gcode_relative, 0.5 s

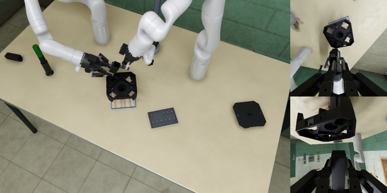R 395 -56 976, -26 88 -41, -97 -24 10, 29. L 407 45 1097, -1 -44 -90, 97 20 -11, 14. Camera 1017 433 1987, -47 -22 -85, -43 90 1

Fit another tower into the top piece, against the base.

T1 G91 G1 X-0.2 Y0.4 Z0.7 A0.0 B0.0 C0.3 S19.5
T2 G91 G1 X-1.0 Y-32.0 Z-19.5 A0.9 B0.5 C1.6 S14.4
